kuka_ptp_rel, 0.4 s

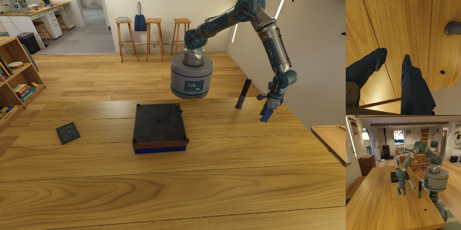R joints -31 52 84 7 48 -38, 548 343 863, -10 5 -99, -90 42 11, 40. Torso joints 208. Base. Camera 1202 -250 1467, -74 7 -67, 7 100 2

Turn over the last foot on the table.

PTP_REL {A1 -5.92, A2 1.10, A3 -0.45, A4 -1.33, A5 1.24, A6 -9.39}
